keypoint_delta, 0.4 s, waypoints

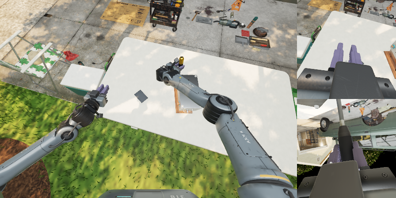R 227 663 510, 70 38 61, -68 10 73, 30. L -247 571 290, 17 42 89, 98 0 -18, 18. Base. Head 0 69. Camera 1758, 0 93 36, 100 0 0

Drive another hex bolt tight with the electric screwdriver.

R500499500479504522520498478 L499501500 B500500501 E500500
